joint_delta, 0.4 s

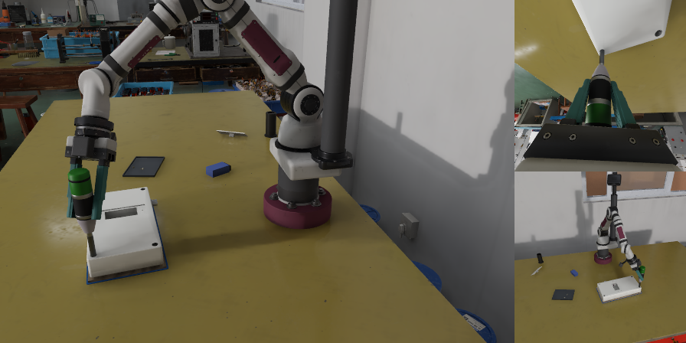R joints -7 35 96 29 49 -105, 468 166 909, 18 47 -86, -93 36 0, 36. Camera 314 918 1303, -20 -89 -41, -97 22 0

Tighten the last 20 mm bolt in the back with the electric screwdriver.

R501491496489511508464
